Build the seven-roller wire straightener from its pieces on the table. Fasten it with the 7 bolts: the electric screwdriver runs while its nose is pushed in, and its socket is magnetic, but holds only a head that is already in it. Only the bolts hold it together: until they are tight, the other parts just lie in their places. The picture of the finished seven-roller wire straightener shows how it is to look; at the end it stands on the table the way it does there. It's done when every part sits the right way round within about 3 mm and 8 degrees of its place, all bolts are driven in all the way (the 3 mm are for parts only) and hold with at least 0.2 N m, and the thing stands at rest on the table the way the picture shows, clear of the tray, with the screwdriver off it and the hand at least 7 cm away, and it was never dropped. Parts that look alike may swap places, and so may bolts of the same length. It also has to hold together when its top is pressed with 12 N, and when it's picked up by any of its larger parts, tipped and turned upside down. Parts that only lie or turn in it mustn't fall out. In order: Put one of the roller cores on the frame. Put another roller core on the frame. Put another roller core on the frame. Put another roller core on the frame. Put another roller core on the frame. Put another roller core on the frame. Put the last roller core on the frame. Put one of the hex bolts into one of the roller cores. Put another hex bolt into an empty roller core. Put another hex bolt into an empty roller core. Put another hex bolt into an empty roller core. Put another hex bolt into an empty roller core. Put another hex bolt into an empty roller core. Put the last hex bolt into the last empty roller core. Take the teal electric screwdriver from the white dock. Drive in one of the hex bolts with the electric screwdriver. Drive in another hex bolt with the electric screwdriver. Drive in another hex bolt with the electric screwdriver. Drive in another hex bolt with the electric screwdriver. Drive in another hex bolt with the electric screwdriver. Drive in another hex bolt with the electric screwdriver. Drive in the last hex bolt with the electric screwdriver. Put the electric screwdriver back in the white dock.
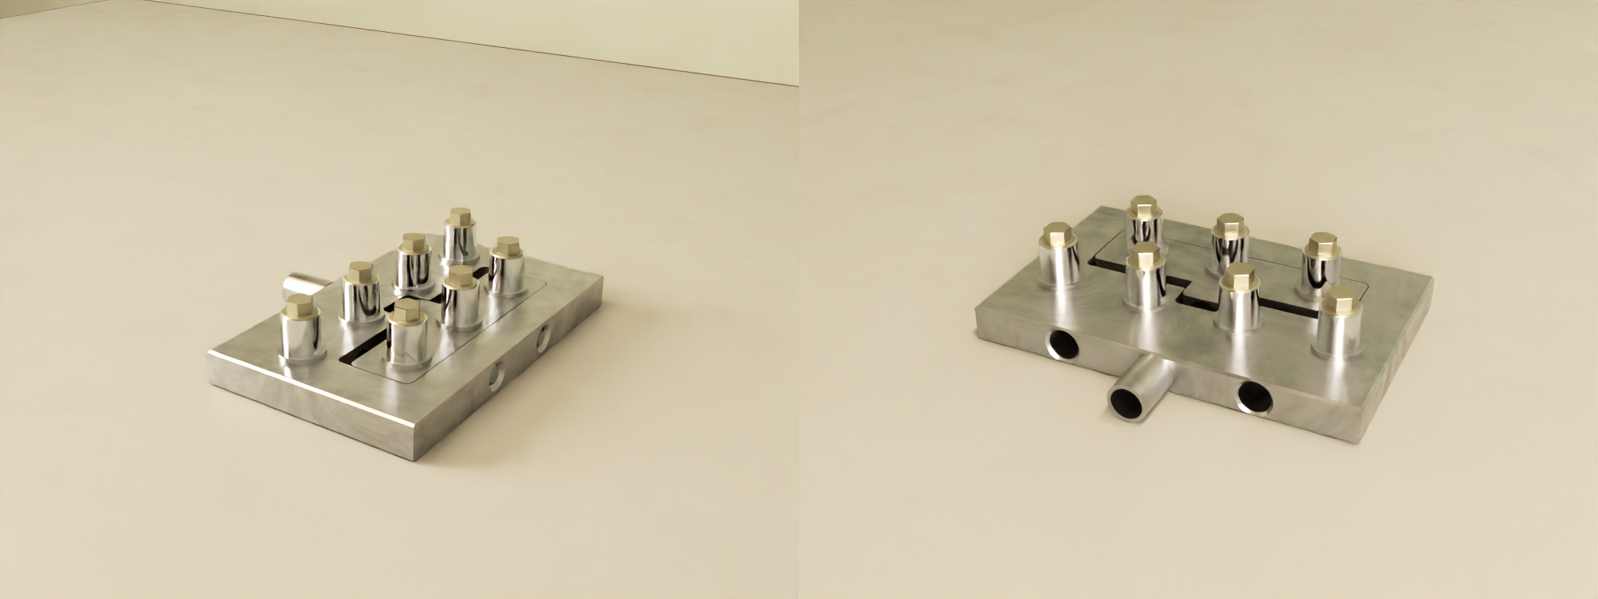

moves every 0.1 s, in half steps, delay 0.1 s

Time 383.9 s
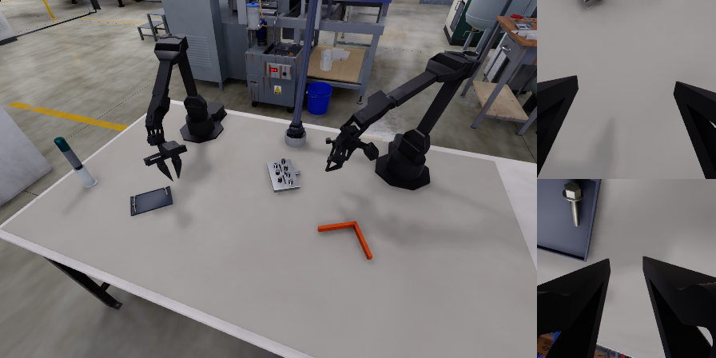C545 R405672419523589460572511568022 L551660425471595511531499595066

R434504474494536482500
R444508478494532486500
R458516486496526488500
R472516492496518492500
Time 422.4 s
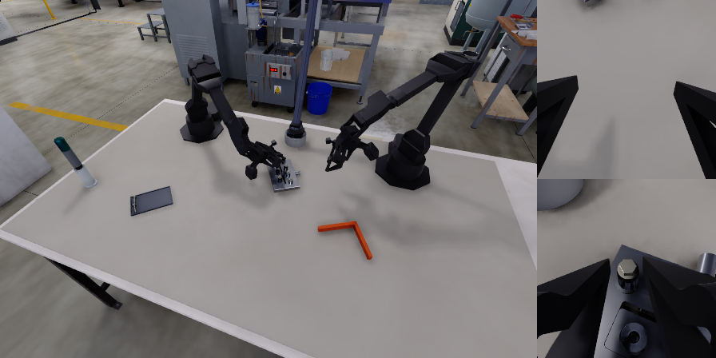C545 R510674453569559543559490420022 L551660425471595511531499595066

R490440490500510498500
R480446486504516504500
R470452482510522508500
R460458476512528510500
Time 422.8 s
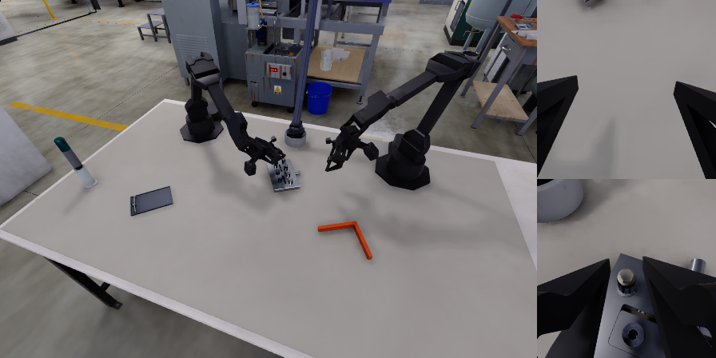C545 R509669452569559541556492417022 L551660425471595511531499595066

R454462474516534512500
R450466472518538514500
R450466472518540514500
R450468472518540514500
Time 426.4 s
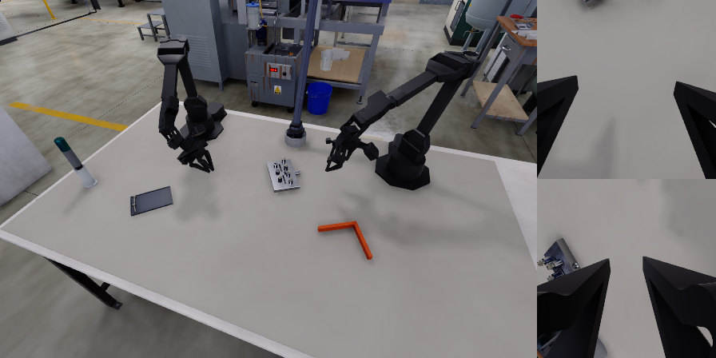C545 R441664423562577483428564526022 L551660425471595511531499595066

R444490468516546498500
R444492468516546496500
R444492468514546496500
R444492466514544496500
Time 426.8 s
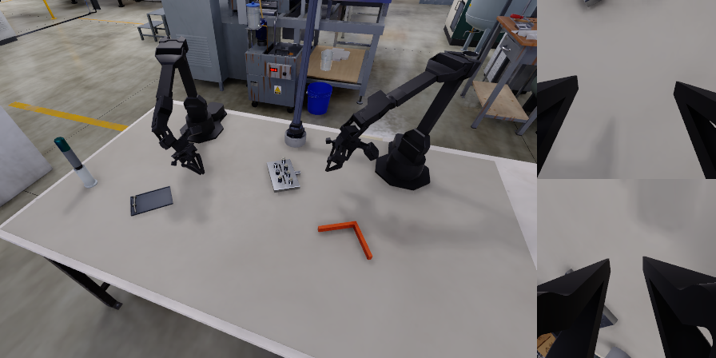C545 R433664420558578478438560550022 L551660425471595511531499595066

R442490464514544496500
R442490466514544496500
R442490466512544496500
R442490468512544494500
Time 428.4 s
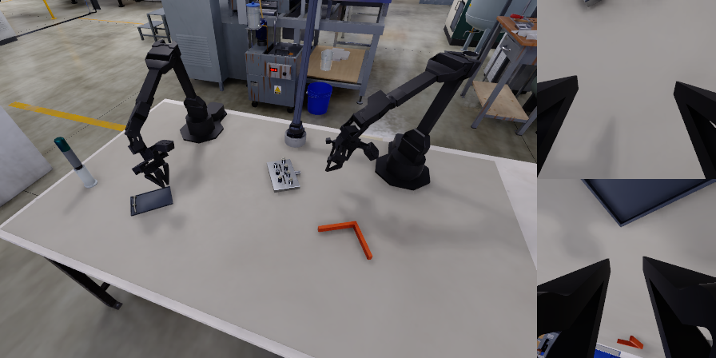C545 R401668407540583461522532592022 L551660425471595511531499595066

R436496468508546490500
R434496468508546490500
R434494468508546490500
R434494468506544490500
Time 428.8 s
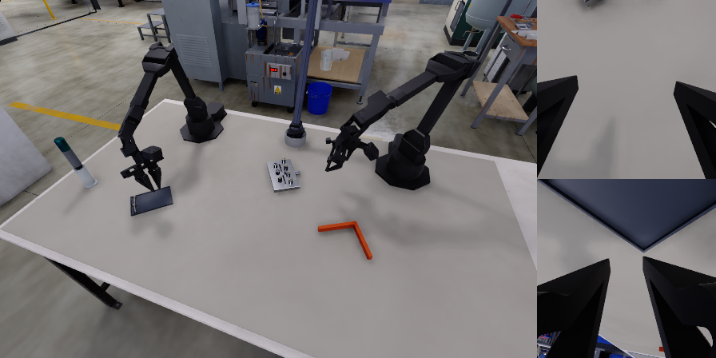C545 R393670404535584459546523586022 L551660425471595511531499595066

R434492468506544492500
R434494468504544492500
R434494468504546490500
R436494470504546490500
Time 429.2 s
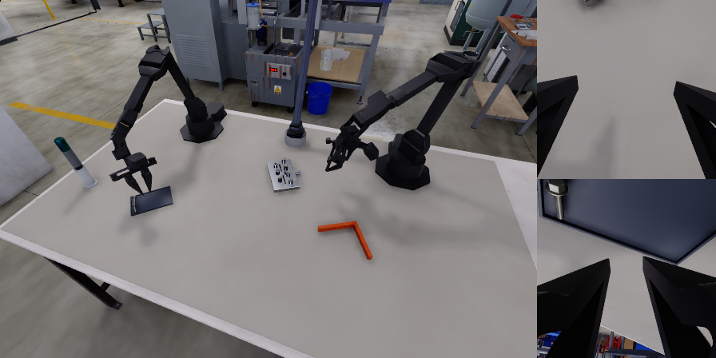C545 R384672401530585456567514573022 L551660425471595511531499595066

R436492470504544490500
R440494472502540492500
R446498474500534494500
R454500476498528494500
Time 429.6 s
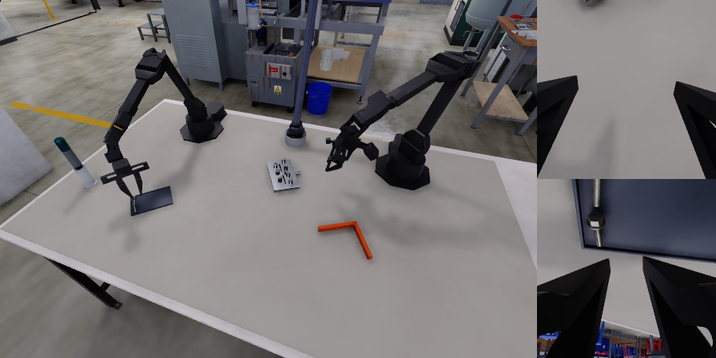C545 R376674397525585454583505556022 L551660425471595511531499595066

R464502480498522496500
R476504488
R486506496498508500500
R492502498
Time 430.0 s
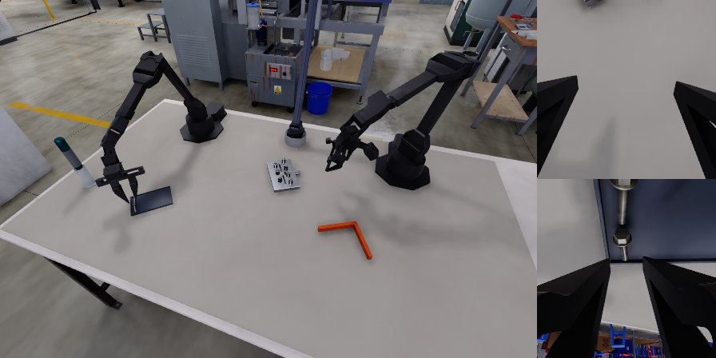C545 R372677396523585453589501545022 L551660425471595511531499595066

R494498500498502500500
hold
hold
hold
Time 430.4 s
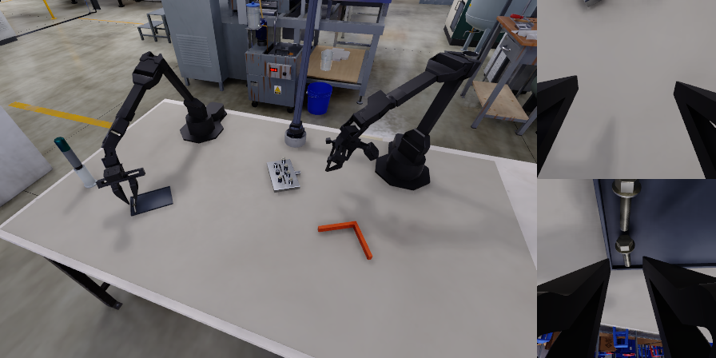C545 R371678396522585453590501544022 L551660425471595511531499595066

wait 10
R494490498
R494494498
R494500498
R494504498
R494506496
R494504496
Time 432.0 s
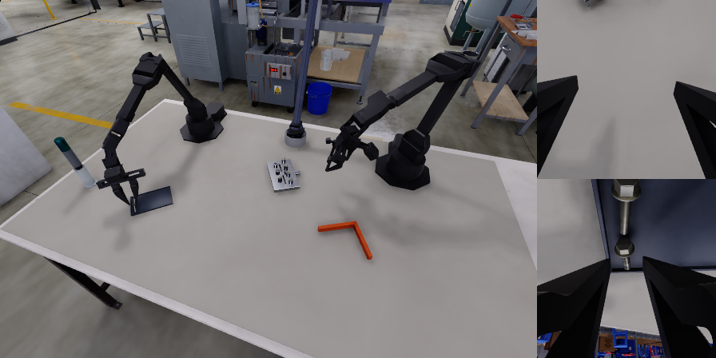C545 R371679396522585453589501545022 L551660425471595511531499595066

R494502498
R494502498
R494500498
R494500498
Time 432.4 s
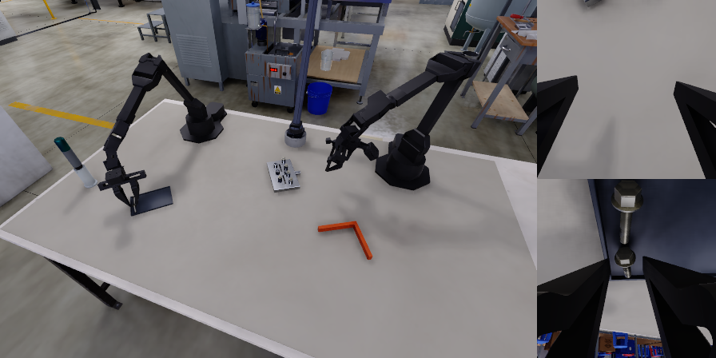C545 R371681396522585453589501545022 L551660425471595511531499595066

hold
hold
R494494496
hold
R494494498498502500478
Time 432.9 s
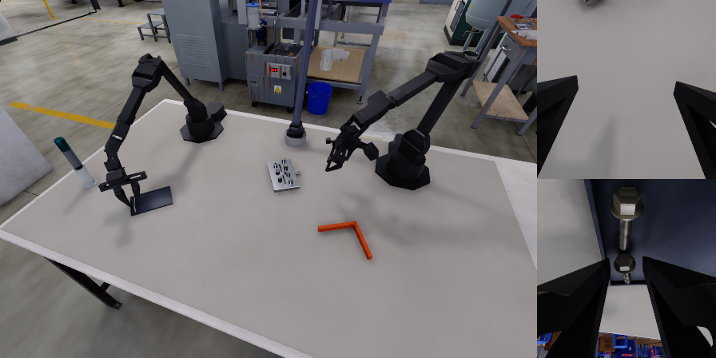C545 R371682396522585453590501545022 L551660425471595511531499595066

hold
R496494498
hold
hold
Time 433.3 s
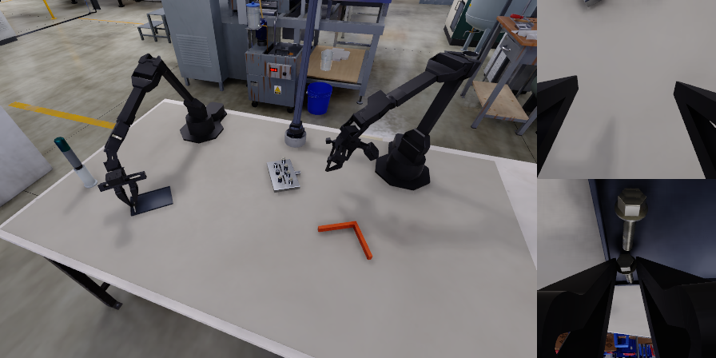C545 R371682396522585452590501544013 L551660425471595511531499595066

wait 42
R496486496498500502500
R492466490494500504500
R490448484490500504500
R492438484
R496432484
R504430490490496506500
R514434496490488508500
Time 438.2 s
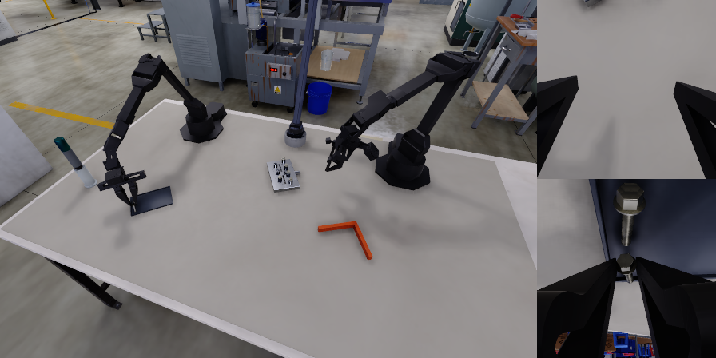C545 R371680396522585452590501544013 L551660425471595511531499595066

R526436498488480510500
R536440502488472510500
R546446504486466512500
R552448506484462514500
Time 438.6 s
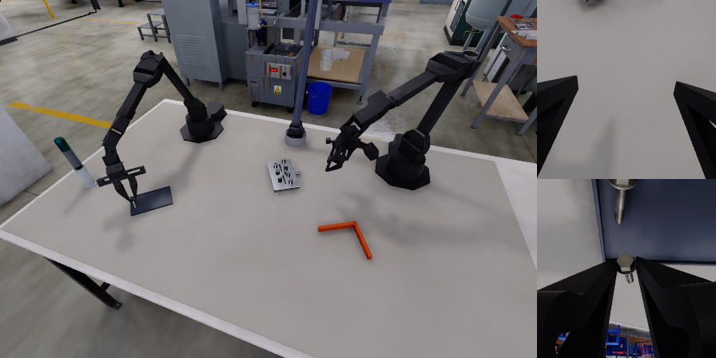C545 R373676396524585452586505551013 L551660425471595511531499595066

R556450506482460514500
R558452508482458514500
R560452508482458514500
R560452510482458514500
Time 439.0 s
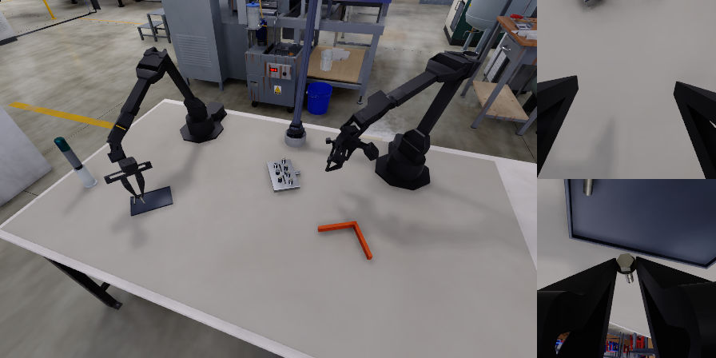C545 R381673398528584453572513568013 L551660425471595511531499595066

R560454508482456514500
R560454508480456514500
R558456508480456514500
R558456508478458514500
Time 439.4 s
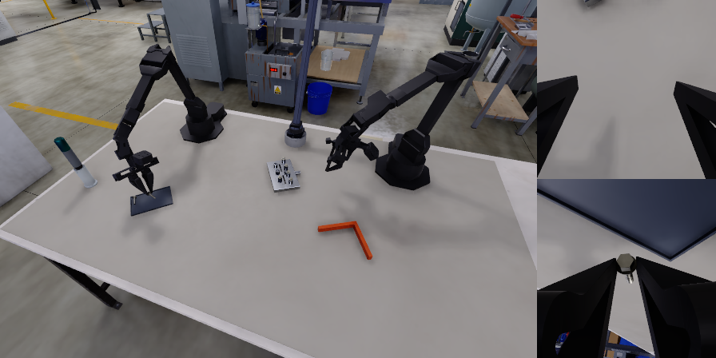C545 R389670401533583455553522582013 L551660425471595511531499595066

R558456510478458514500
R558456510478456514500
R558456510478456514500
R558458510478456512500
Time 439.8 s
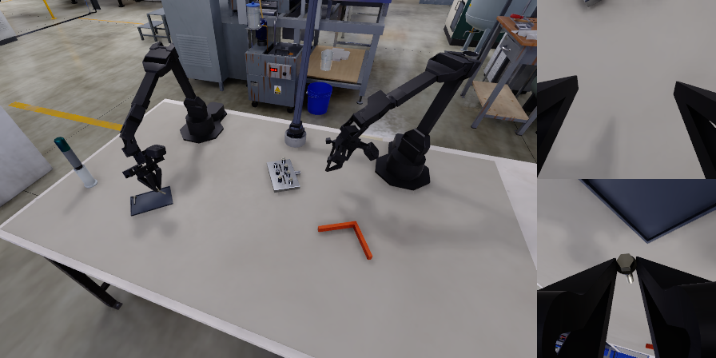C545 R397668403538582457531533589013 L551660425471595511531499595066

R558460510478456512500
R558462510478458510500
R558464512478458510500
R558464512478458510500
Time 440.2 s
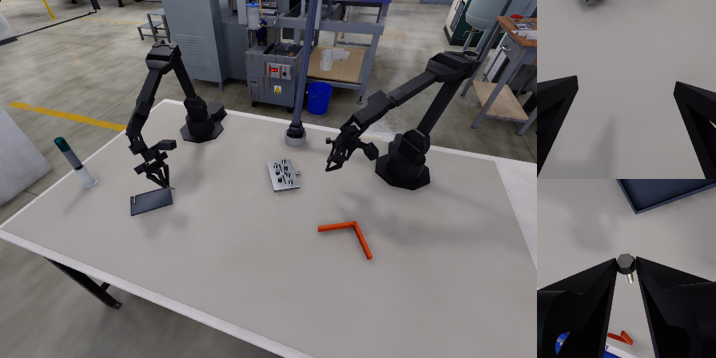C545 R406666405543581459507542591013 L551660425471595511531499595066

R558464512478456510500
R558466512476456510500
R558468512476456508500
R556468514476456508500
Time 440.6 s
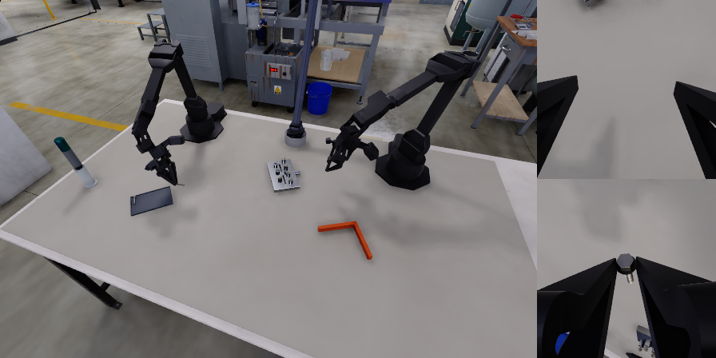C545 R414664407548580463483550585013 L551660425471595511531499595066

R556468514476458508500
R556468514476458508500
R558468512476458506500
R558468512476456506500
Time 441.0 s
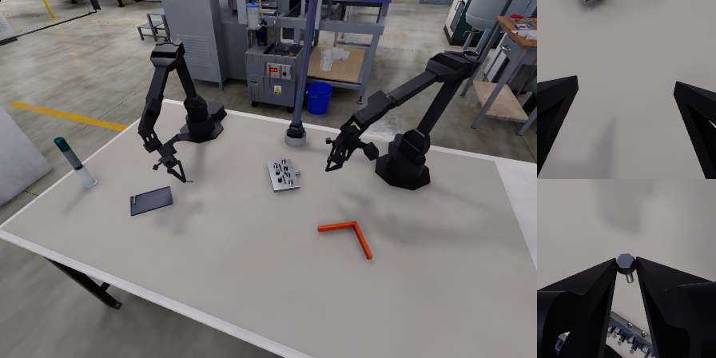C545 R422663410553578467459557571013 L551660425471595511531499595066

R558468514476456504500
R556466514474456504500
R556464512472456504500
R556464512472456504500
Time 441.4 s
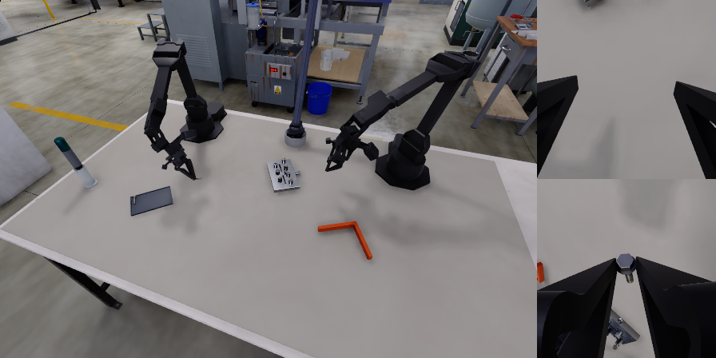C545 R430662412557577472444561556013 L551660425471595511531499595066

R558468510472456504500
R560472508474458502500
R560474508474458502500
R558476508474458502500
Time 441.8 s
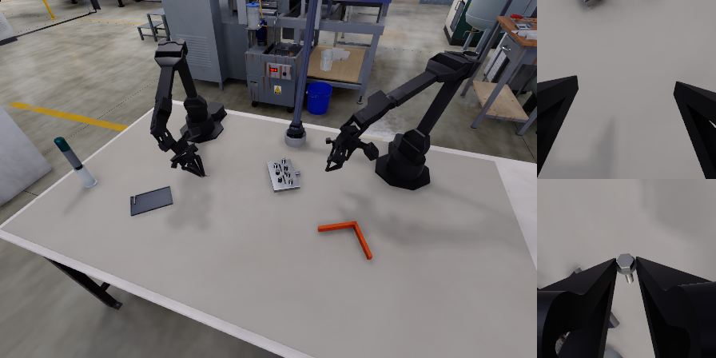C545 R437661415561576477432565534013 L551660425471595511531499595066

R556476508474458500500
R556478506472458500500
R556480504472458500500
R558480504472458498500
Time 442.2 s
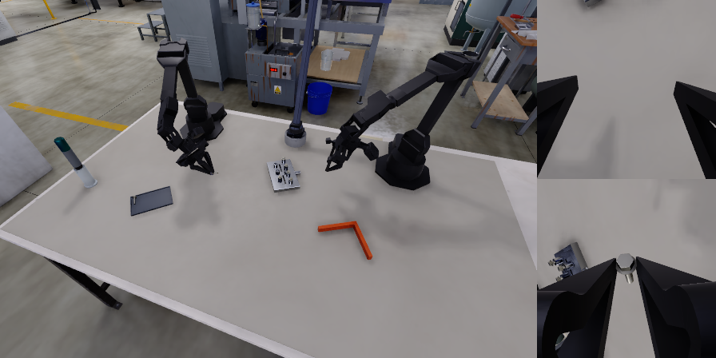C545 R446660418565574484426567506013 L551660425471595511531499595066

R558478504472456498500
R558478506472458496500
R558478506472458496500
R558478508472458496500
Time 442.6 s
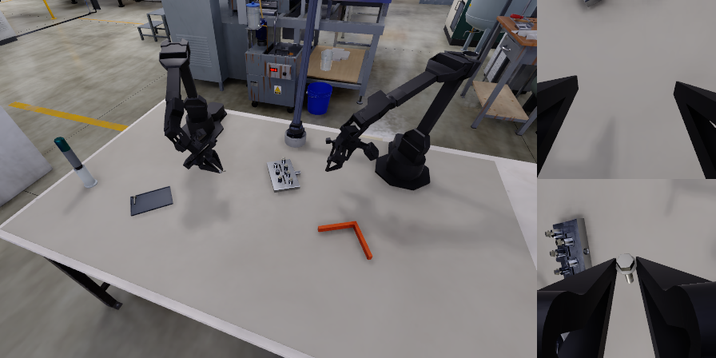C545 R453660419568572489427566483013 L551660425471595511531499595066

R558478508472458496500
R558478510472458496500
R558478508472458494500
R560478510470458494500
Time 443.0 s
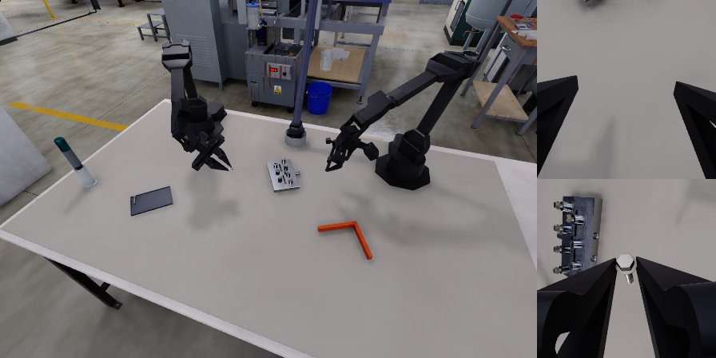C545 R461659422570571496434563459013 L551660425471595511531499595066

R560478510470458492500
R560478510470460492500
R558480508472460490500
R556482508472460490500
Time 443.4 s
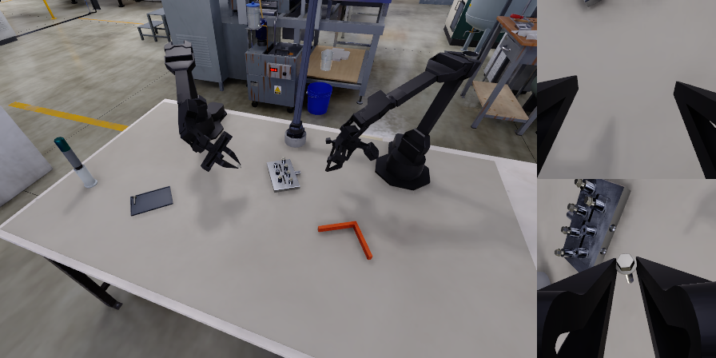C545 R469658424572569502448557437013 L551660425471595511531499595066

R556484508472460490500
R556486510470460490500
R558486512470460488500
R558486514470460488500
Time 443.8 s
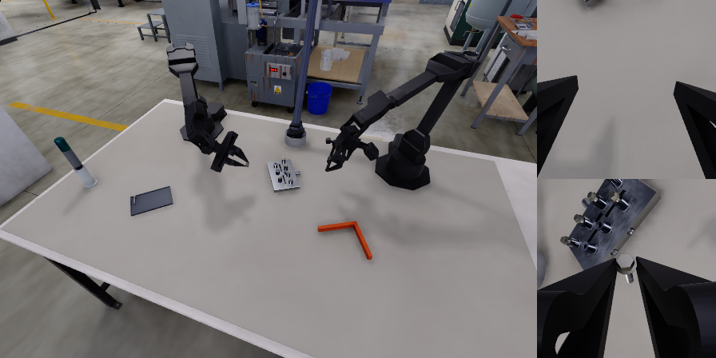C545 R476659427574567509465549420013 L551660425471595511531499595066

R558486512472460486500
R558486512472460486500
R560486512472460486500
R562484510470460484500
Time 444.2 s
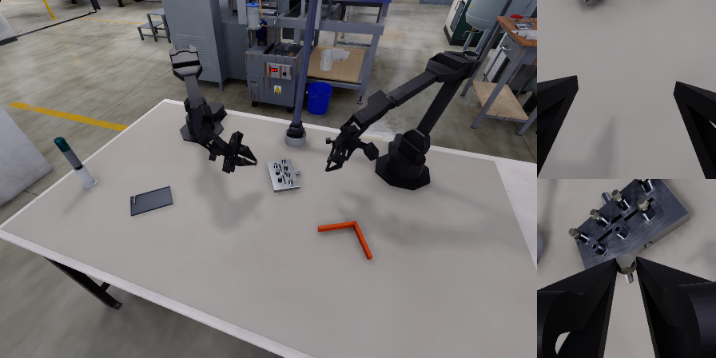C545 R484660429575565516487538409013 L551660425471595511531499595066

R562484510470460484500
R560484512470462482500
R558484512470462482500
R558484512470464482500
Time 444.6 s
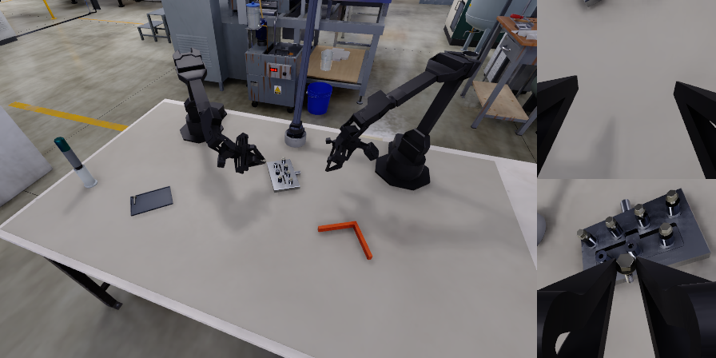C545 R492660432575562523509525404013 L551660425471595511531499595066

R558486512472464482500
R556490510474468482500
R548498508476472484500
R540504506480478486500
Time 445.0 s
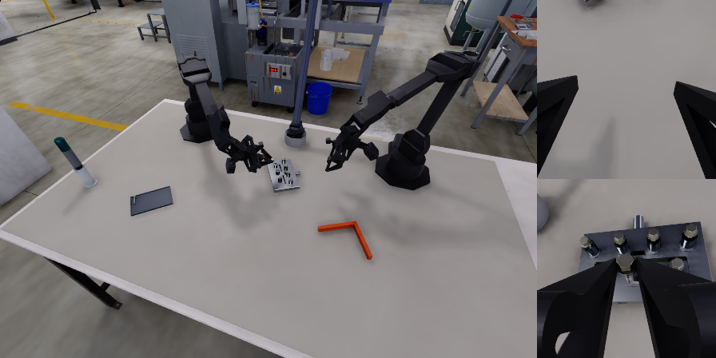C545 R499661434574560529529510405013 L551660425471595511531499595066

R528512506
R518514504492492492500
R512508502
R508504502
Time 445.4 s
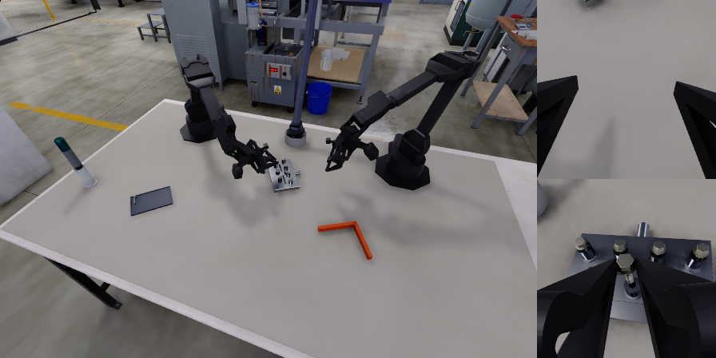C545 R503665436574559532539501408013 L551660425471595511531499595066

R506498502498498498500
hold
hold
hold
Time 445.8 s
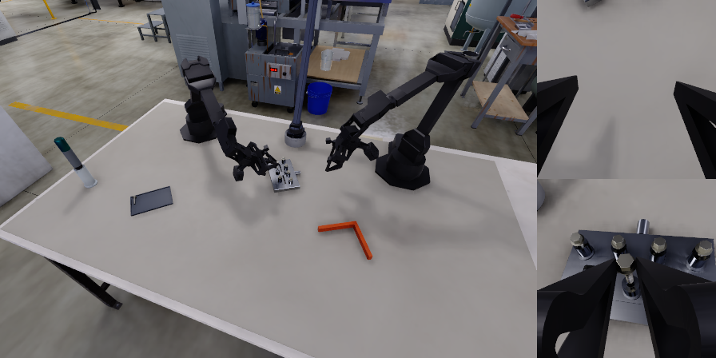C545 R503667436574559532539501408013 L551660425471595511531499595066

hold
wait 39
R506488498496498496500
R506488496
R506490494496498494500
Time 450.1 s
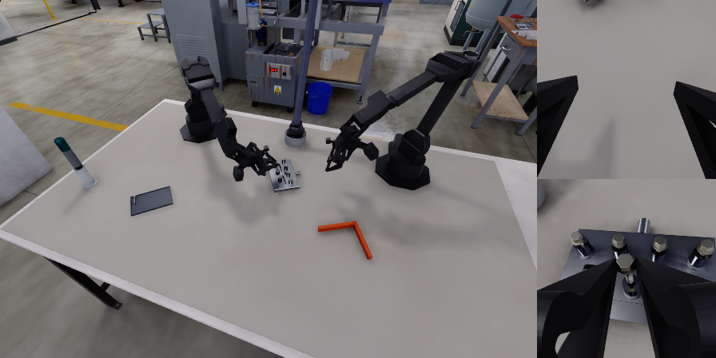C545 R503667436574559532540501408013 L551660425471595511531499595066

R506490494496498494500
R506488494
R504488494
R504488494498500498500
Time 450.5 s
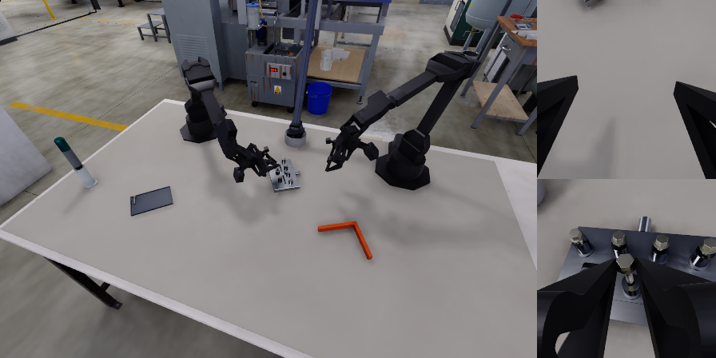C545 R504668436574558533541500409013 L551660425471595511531499595066

R504490494
R504492496
R504490496
R504490496
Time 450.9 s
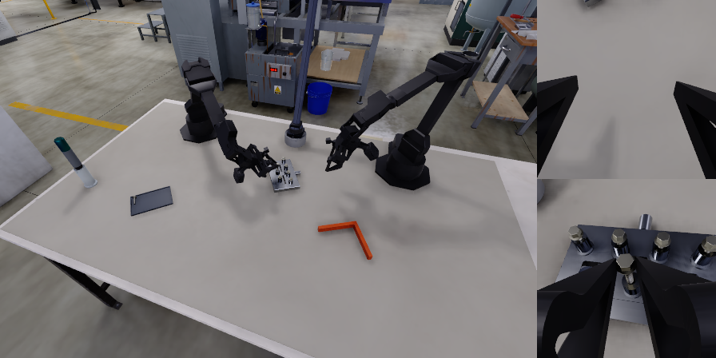C545 R503669436574559533541501409013 L551660425471595511531499595066

R504490496498500498500
R504492496
R504492496500500498500
hold
hold
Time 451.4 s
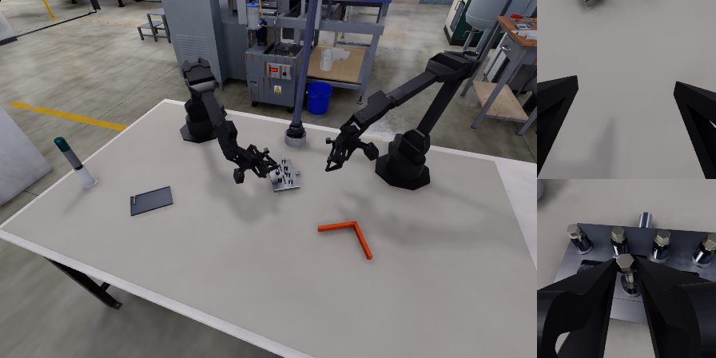C545 R503670436574559533540501409013 L551660425471595511531499595066

hold
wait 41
R506488492496502496500
R506490490494502496500
R506494488
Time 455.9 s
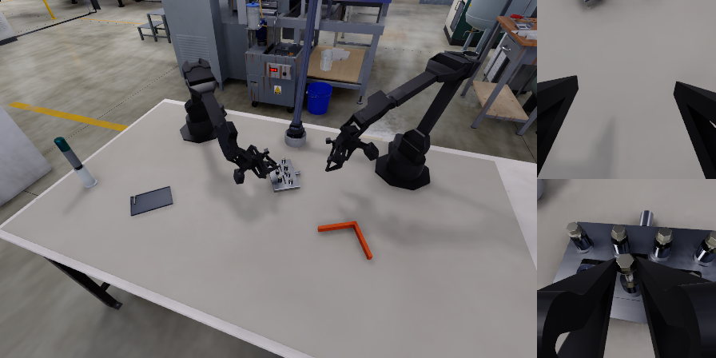C545 R503670436574559534541502409013 L551660425471595511531499595066

R506494490494500496500
R506496492
R506494492
R506494494498502498500
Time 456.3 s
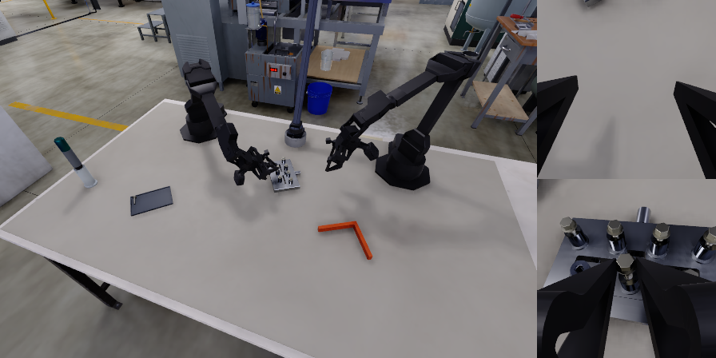C545 R504672435574559533541500409013 L551660425471595511531499595066

R506494496
R504494496500502498500
R504494498
R504494498500500498500
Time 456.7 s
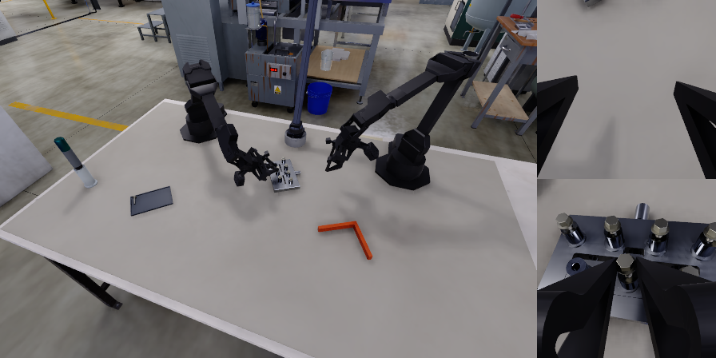C545 R504673435574559533540500408013 L551660425471595511531499595066

R504490498500500498515
R504488498500500498509
hold
hold
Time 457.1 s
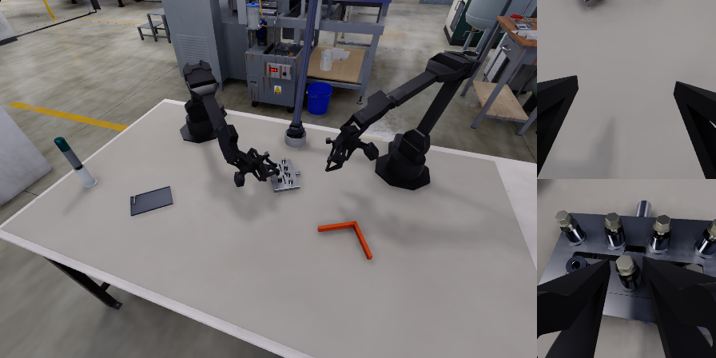C545 R504674435574559533540501408022 L551660425471595511531499595066

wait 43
R506478494496500496500
R506460492494500496500
R506446490492500494500
R506438488
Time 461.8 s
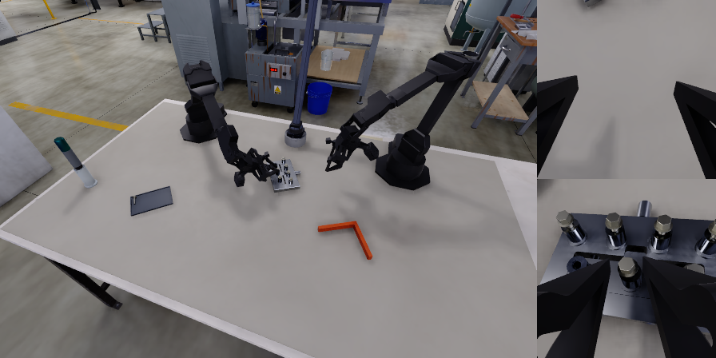C545 R503674436573559534540502409022 L551660425471595511531499595066

R502432486492502494500
R494434488496506498500
R486438490500512500500
R476442486504518504500
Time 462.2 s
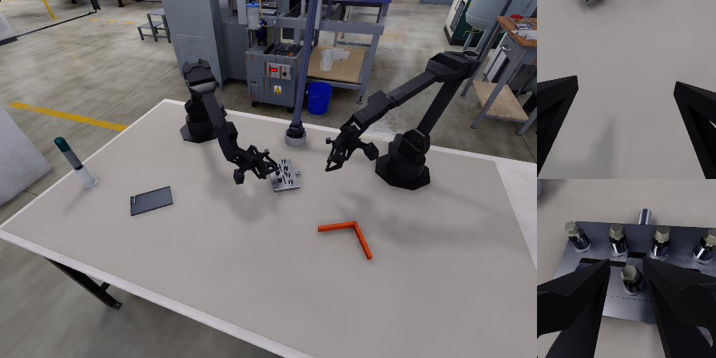C545 R503670436573559534539503408022 L551660425471595511531499595066

R466450486510526506500
R458456482514532510500
R452460480518536510500
R448462480518538512500
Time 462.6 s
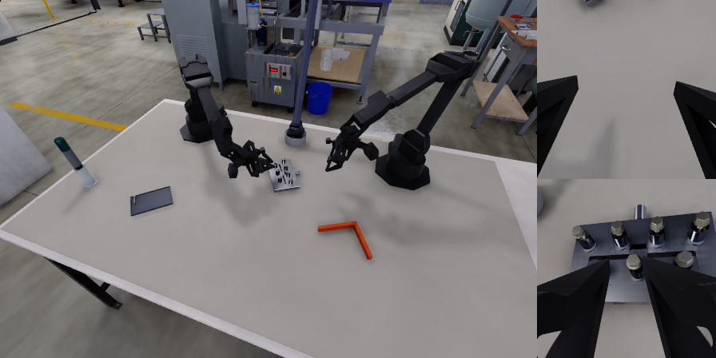C545 R498667434574561529527513405022 L551660425471595511531499595066

R446462480520538510500
R446464482518540510500
R446464484518540510500
R446466484518540510500
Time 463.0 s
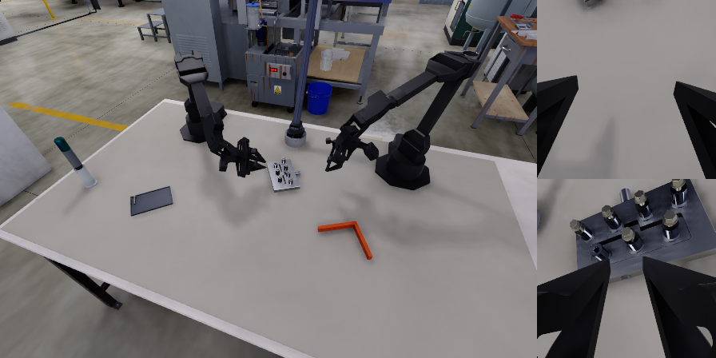C545 R490665432574563523505528404022 L551660425471595511531499595066

R448468484518540510500
R448468482518540508500
R446466482518540508500
R446466482518542506500
